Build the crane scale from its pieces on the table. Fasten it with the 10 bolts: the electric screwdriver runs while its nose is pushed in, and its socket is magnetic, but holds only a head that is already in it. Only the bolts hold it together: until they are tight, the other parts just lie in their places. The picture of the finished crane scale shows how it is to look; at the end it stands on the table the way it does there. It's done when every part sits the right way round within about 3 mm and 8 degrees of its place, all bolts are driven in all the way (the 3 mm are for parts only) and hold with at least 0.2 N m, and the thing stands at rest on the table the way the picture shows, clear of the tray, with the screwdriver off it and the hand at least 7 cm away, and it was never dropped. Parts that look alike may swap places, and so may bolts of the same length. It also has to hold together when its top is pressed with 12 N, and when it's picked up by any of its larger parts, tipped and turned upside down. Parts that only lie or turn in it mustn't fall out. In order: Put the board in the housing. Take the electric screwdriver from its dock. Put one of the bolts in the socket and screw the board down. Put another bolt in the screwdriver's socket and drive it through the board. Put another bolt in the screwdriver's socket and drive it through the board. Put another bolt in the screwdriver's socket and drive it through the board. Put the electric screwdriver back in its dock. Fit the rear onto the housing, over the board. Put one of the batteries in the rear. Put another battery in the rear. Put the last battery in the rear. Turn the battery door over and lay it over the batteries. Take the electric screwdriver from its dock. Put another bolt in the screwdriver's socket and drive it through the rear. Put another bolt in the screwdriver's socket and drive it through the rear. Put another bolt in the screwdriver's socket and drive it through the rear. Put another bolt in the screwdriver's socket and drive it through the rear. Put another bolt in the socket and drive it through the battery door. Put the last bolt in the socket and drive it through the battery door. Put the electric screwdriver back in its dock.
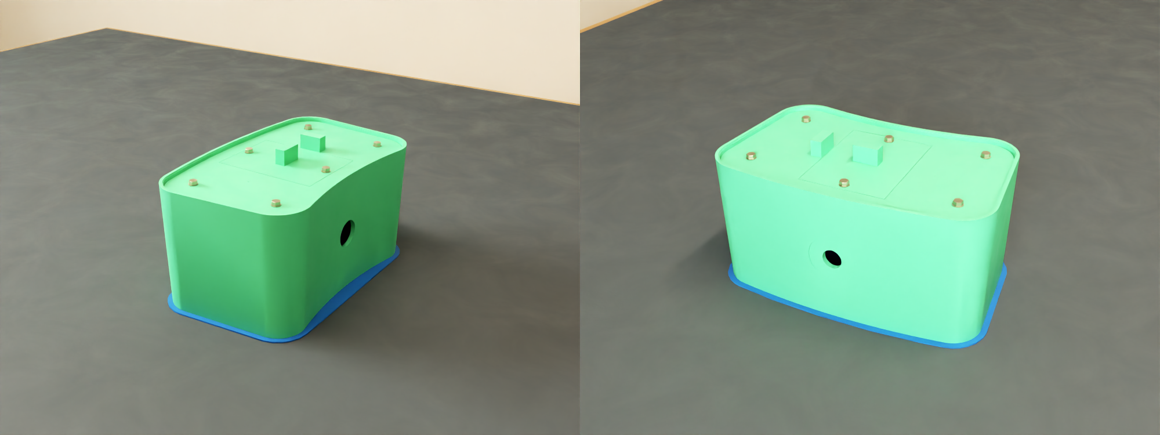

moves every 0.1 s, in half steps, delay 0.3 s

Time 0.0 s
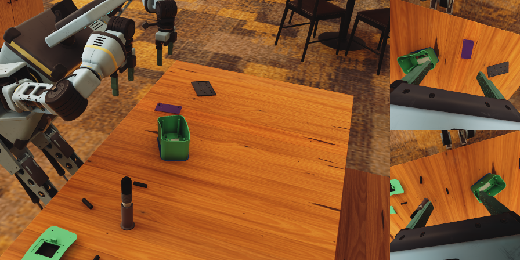C533 R452702621501600501533499595110e417683561 L484718715500600500532500595110e445658781

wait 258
R500496500 L500496500
R500484500 L500484500e493478497
R497466501e495466502 L498466499e486454493
R497452501499500497500e492450503 L498450499499500497500e483438494
R497446501e489444504 L499444502e485432495
R500442500e489440504 L499442502e487428494
R500448500e491446505 L500450500e495432493
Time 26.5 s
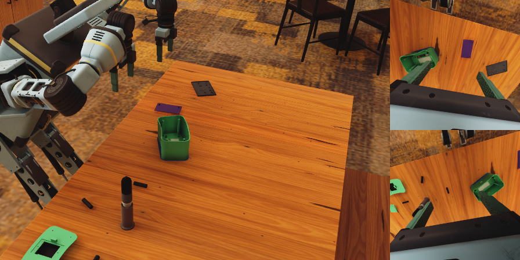C533 R451696621501600500532499595110e416676562 L483711715501600499532500595110e442649780

R502460501e494458504 L503460499e500442496
R503478499501500503500 L503478499e506460496
R504496497e500494500 L503496499501500503500
R503504499 L502504501
L499504502
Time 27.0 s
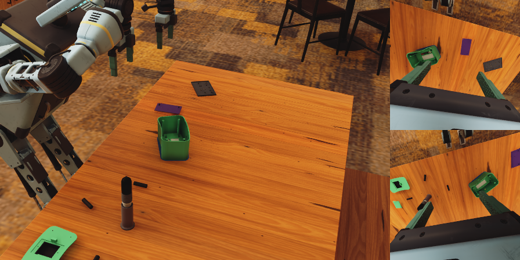C533 R451683621501600500532499595110e413663563 L484698715501600499532500595110e440634778

hold
hold
hold
R501500498
hold
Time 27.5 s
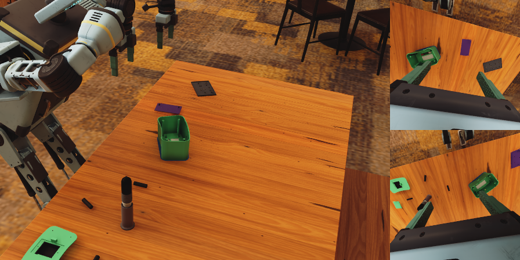C533 R451684621501600501532499595110e414664563 L484699715500600500532500595110e441635778

B501502500
B502507500
B503514500
B505521500
B507526500
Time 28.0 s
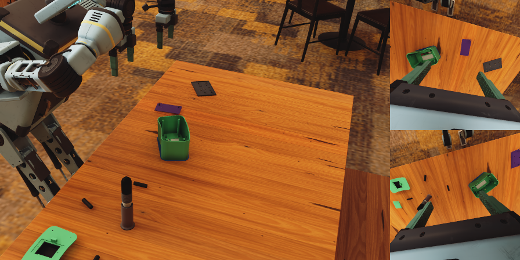C533 R452684622501600501532499595110e414664564 L484699715500600500532500595110e441635779

B508529500
B509532500
B509534500
B509534500
B508533500
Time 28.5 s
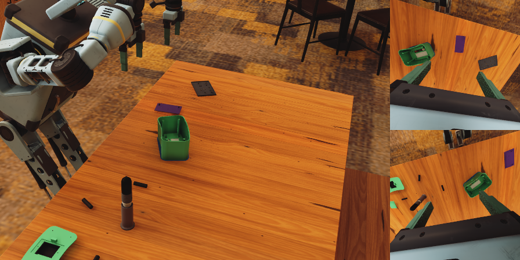C533 R460684634501600501532499595110e422664576 L493699728500600500532500595110e450635791

B508531500
B507527500
B506522500
B504516500
B503510500
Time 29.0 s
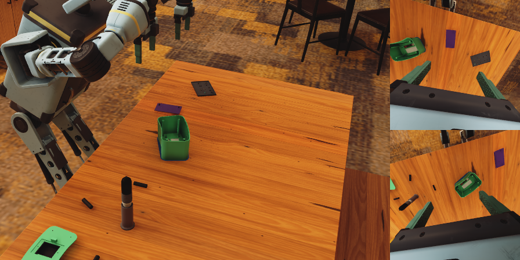C533 R470684650501600500532499595110e432664592 L503699743500600500532500595110e459635806

hold
hold
hold
hold
hold
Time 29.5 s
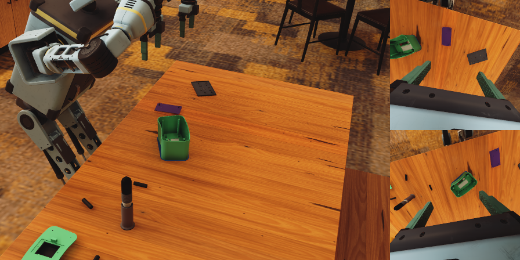C533 R473684654501600500532499595110e435664596 L505699747500600500532500595110e462635810

hold
hold
hold
hold
hold
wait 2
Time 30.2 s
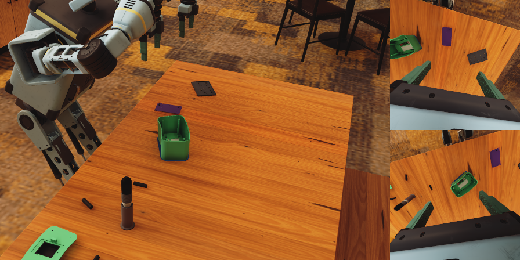C533 R473684653501600500532499595110e435664596 L505699747500600500532500595110e462635810

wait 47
L502500505500498500500
L504500515500496500500
L505498527499492497500
L506498538499488497500
L505500549501484498500
L505504558499482497500e475514537
L505508564498480499500
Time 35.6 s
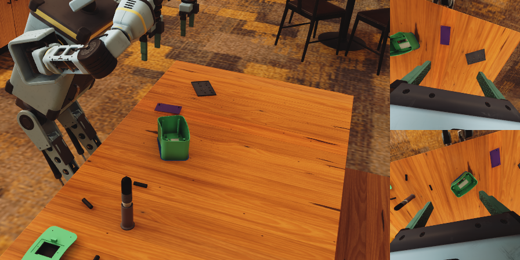C533 R473684653501600501532499595110e435664596 L506699752501600499526500596110e460636815

L502510570498478499500
L498518572497476501500e469536551
L497524572496476500500
L492532567495476502500
L488540561494478504500
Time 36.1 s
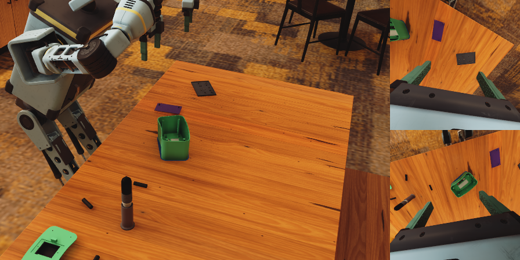C533 R473684653501600501532499595110e435664596 L507701770502600497507502600110e452644827

L486548553493480505500
L483556541494482508500
L482562524493484510500
L482566509493488510500e499582524
L485566495491492509500e511594519
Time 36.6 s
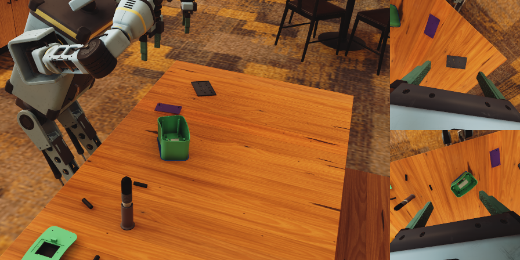C533 R473684653501600501532499595110e435664596 L504713786499600491486509599110e446662841

L486566478493498510500e520594510
L487562463494502508500e529586499
L484562450496506509500
L491546440497508505500e544574479
L490546433500512504500e550566471
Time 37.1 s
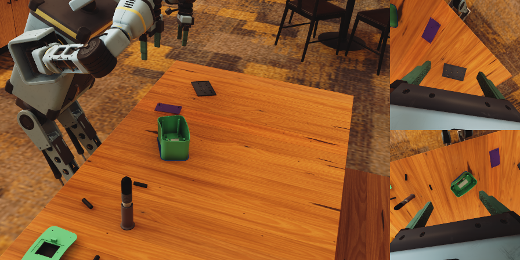C533 R473684653500600500532500595110e435665596 L499732782490598483480515597110e449686845

L493536428500514500500e555554464
L489534426503516499500e558552459
L492518429504518495500e556536454
L491512431505518494500e555524451
L489512435505516494500e553518450
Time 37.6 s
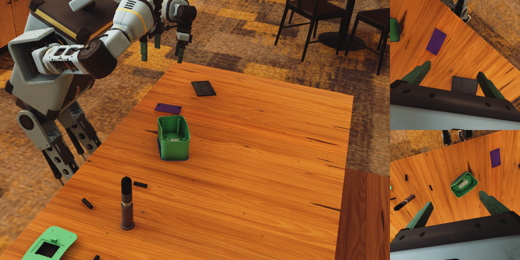C533 R473684653500600500532499595110e435665596 L497743764486598485491514599110e463704836

L491506440506516492500e550512451
L494500448507516490500e545504453
L493500454507514490500e540500455
L494500462507512490500e533496460
L495500469506512492500
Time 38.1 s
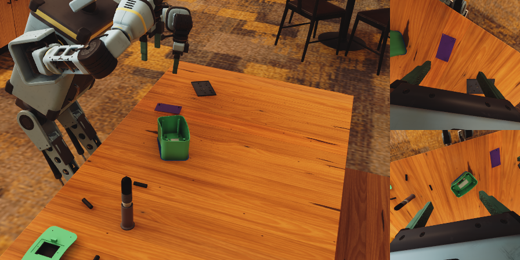C533 R473684653501600500532499595110e435664596 L494745747491599493508508599110e477708823

L497498474505510494500e523492471
L499498479503506493500
L498496486503504495500
hold
hold
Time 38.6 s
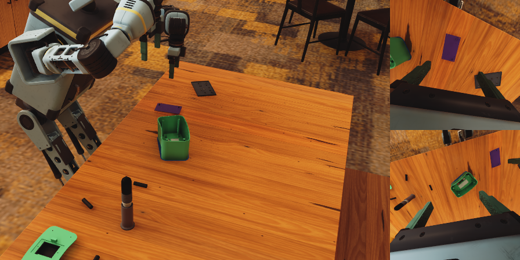C533 R473684653501600500532499595110e435664596 L493745739499600499518501598110e485707814

hold
hold
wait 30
R499502497 L500502500500504500500
R498508481500502500500e484496483 L499508497500514500500
R497516461500504500495e466492470 L497516496500528500496
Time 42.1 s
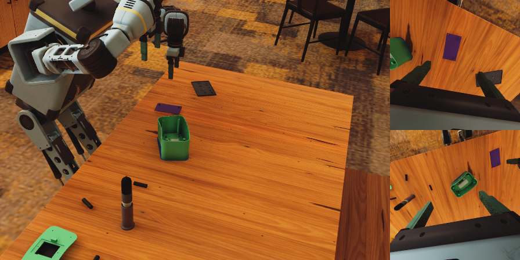C533 R473684653501600500532499595110e435664596 L493744738500600500519500598110e485707813

R496524440500508500500e446486456 L495524496500544500500e502508501
R492534425500510500493e433486450 L493530497500558500496
R490524415501512498500e420474450 L498522495499568497500
R491542409499514502494e424490455 L495534497500572500500
R491540407500514500500 L496528498500572500500
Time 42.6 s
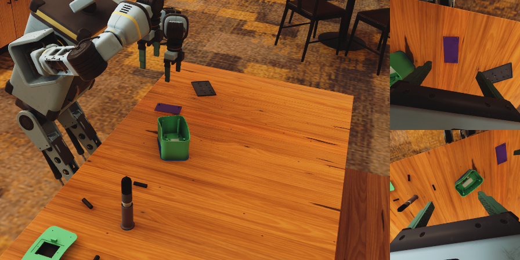C533 R472688641501600500537499593100e424661587 L493749737500600499549500587104e485708813

R489534408500516500495e442526459 L496526498500574500495
R489536408500518500500 L495526496500574500500
R491538409500518500494 L495524496500574500497
R491540407500518500500 L497526496500574500500
R493536408498518499494 L496524498500574500500
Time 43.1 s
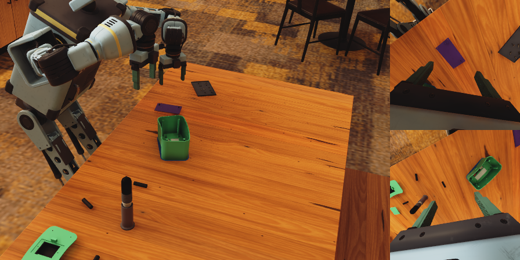C533 R469699616501600500550499586089e407665575 L491757736500600500593500536099e484710813

R492538410498518499500e458522482 L496524498500574500500
R492538410500518500494 L496524498498574499495
R492536410500518500500 L495524497500574500500
R491538409499518502494 L495524497500574500500
R491536409498516499500 L497522496500572500500
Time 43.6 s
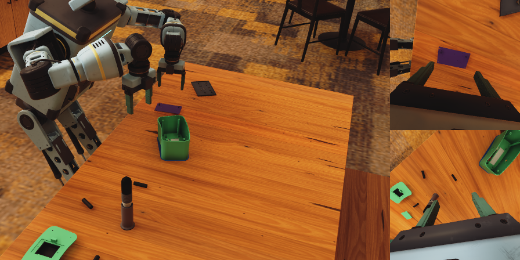C533 R467709591501600500564499577071e395673569 L490764735500600499595500467091e484712813

R491538409498516499495 L496524498501572498495
R490538411500516500500 L495526497498574499500e505500498
R490538411500516500496e487510496 L495526496500574500497
R489538413498514499500 L497526496500574500500
R492534414498512499500 L498528495498574499500
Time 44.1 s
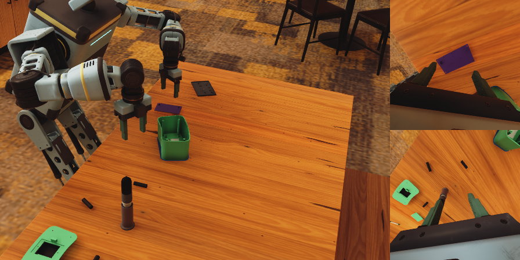C533 R465720566501600500576499565060e389679567 L489771735500600500551500414086e484713812

R492546421499510502500 L493536497500568500500
R493542432498508499500 L496532498500560500500
R497540461 L498532499500540500500
R500536487498502499503 L500530500500518500503
R502520501 L500518500
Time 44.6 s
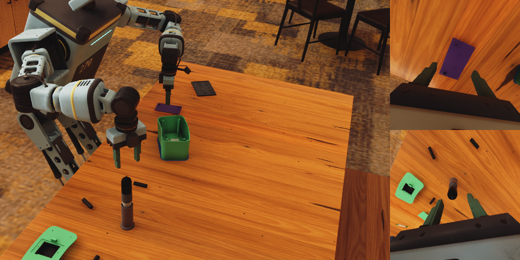C533 R462731544500600500582500557056e389682566 L488779734500600500489500401083e485714810

R499506502500500500495 L500506500500500500497
hold
R500500500
hold
hold
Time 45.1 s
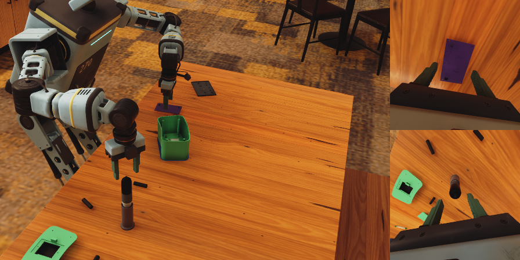C533 R462736542501600499583500556054e389684566 L488783734500600500481500402081e484716810

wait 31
R500502500 L500502500
R497514505 L503516499
R495530511 L504530497
R497548507 L504532497
R499562502 L503524499
R500568500 L500514500
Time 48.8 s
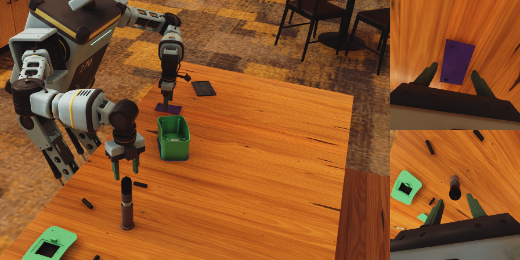C533 R462739543501600499583500556054e388685566 L488786733499600500481500402081e484717809

R501564498 L500504500498500499477
R501550498e506508501
R500536500
R500518500
hold
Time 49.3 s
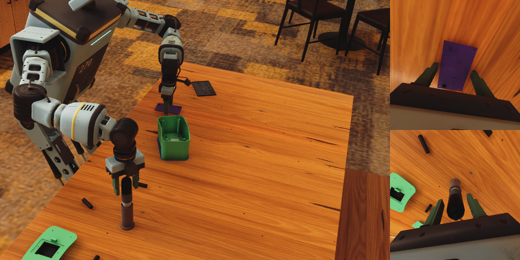C533 R462755543500600500583500556054e389689566 L488789733500600499481499402066e484719809

hold
R500500500500500500460
R500500500500500500460
R500500500500500500460
R500500500500500500466
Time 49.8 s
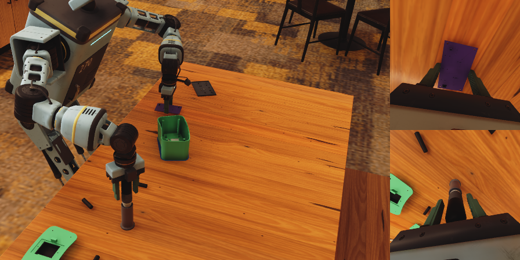C533 R462757543501600499583500556044e389690566 L488790733500600499481499402066e484719809

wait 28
L500496500
L500480500
L503458499500496500500
L501432498500482500500
L500414496502468501500
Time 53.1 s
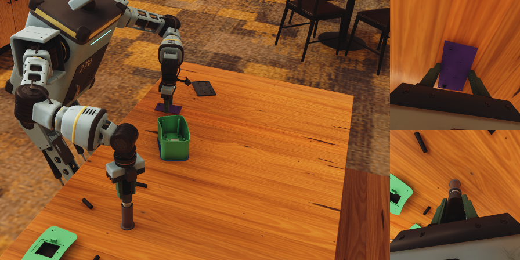C533 R462757543501600500583500556034e389690566 L488788733500600499481499402066e484718809

L502406483501456498500
L503408466501448498500
L506424445500442500500e539482443
L509440427500438500500
L509456411500436500500
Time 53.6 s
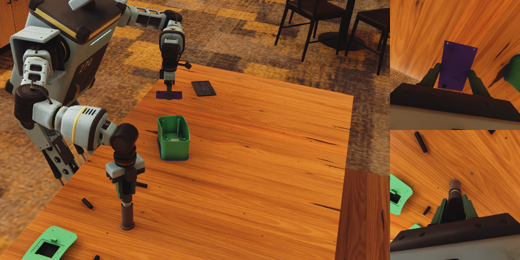C533 R462757543501600499583500556034e389690566 L489765730501600499513499401066e487711807

L509466402498432499500
L509480402498430499500
L510488401499430497500
L511494399499432497500
L511496399497432496500
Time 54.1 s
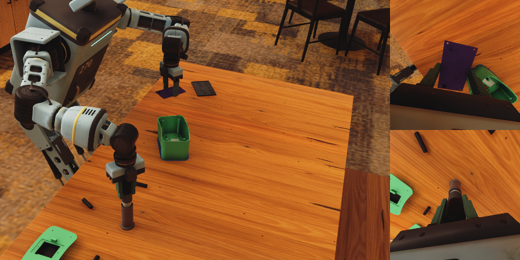C533 R462757543501600500583500556034e389691566 L491754706501600500568499427066e497711782

L512496401497434496500e497496405
L513496404496438498500
L511496403496444498500
L510500405498450499500
L510512414498458499500
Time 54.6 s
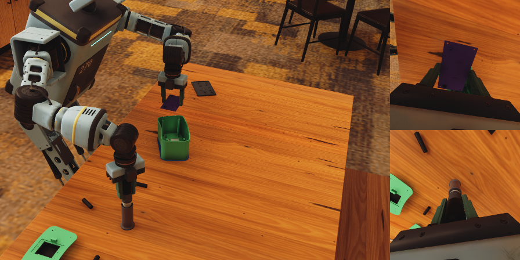C533 R462757543501600500583500556034e389691566 L495753679503600501598497481066e497711755

L510526429497468496500
L506534461499484497500
L503536488
L503524499498500499500
hold
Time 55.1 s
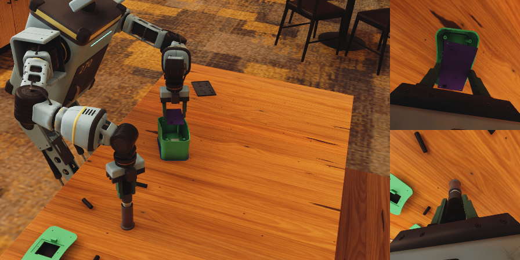C533 R462757543501600500583500556034e389690566 L497757659504600501599496515066e491711735

hold
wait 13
L500502500
L502516501
L504534502
L502552501
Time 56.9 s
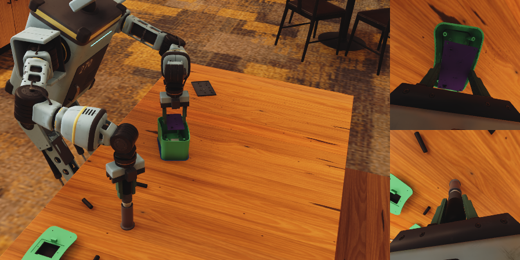C533 R462757543501600500583500556034e389691566 L497760659504600500599496515066e491713735

L501564498e491524500
L500568500
L500566500
L500558500
L500544500
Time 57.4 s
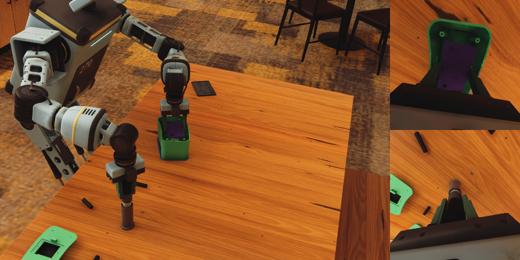C533 R462757543501600500583500557034e389690566 L497773659504600501599496515066e489719735

L500530500
L500520500500498500500
L500512500
L500506500
L500504500
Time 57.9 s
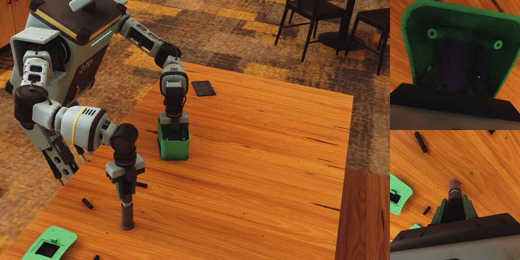C533 R462757543501600500583500557034e389690566 L497785659504600500599496515066e486724735

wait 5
L499500502
L498500504
L499500502
L499500497
L501500498
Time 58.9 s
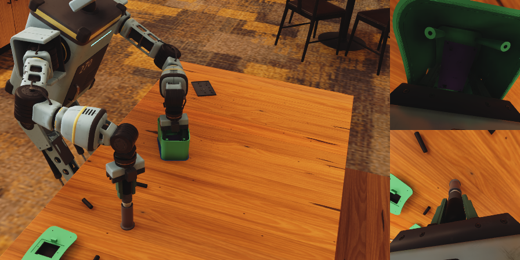C533 R462757543501600500583500557034e389690566 L497786659504600500599496516066e486725735

L502500501
L503500504
L497500501
L498500499
L503500499
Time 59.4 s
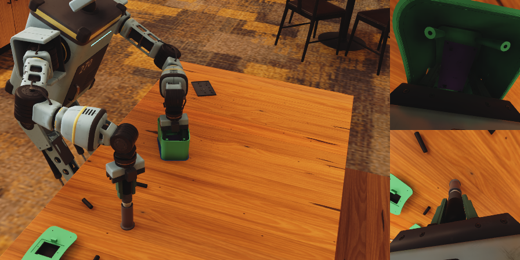C533 R462757543501600500583500556034e389690566 L497786659504600500599496516066e486725735

hold
L502500501
L500502500500500500500
hold
hold
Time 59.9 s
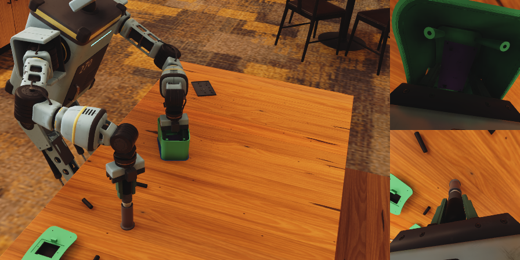C533 R462757543501600500583500556034e389690566 L497786659504600500599496516066e486725735

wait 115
R500496500 L500502500500500500514
R500478500 L500502500500500500504
R500456500
R500434500
R502424501e497472501
R502422501
R500422500 L499498502
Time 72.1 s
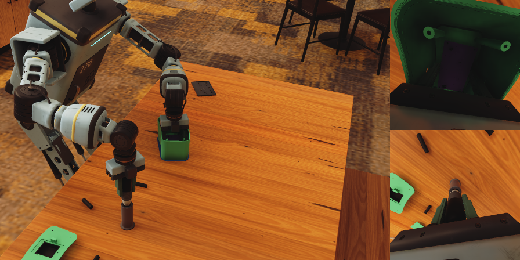C533 R462751543501600500583500556034e388688566 L498787659504600501599496516070e486725735

R500422500 L499480502
R501422503 L500458500
R500428518 L501440498
R500440538500496500500 L500430500e517464502
R501462567500492500500 L500424500
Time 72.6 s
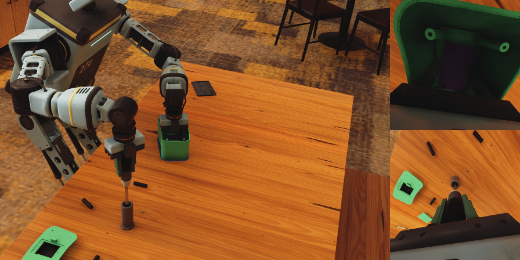C533 R462730543501600500583500556034e388682566 L497784659504600500599496516070e487723735

R500482591500490500500e487490500 L499424502
R502492603500486500500 L499424502500498500500
R502494606502484501500 L501424507500494500496
R501500605502484501500 L509446537499480502500
R502496606500484500500 L519458567499468502492
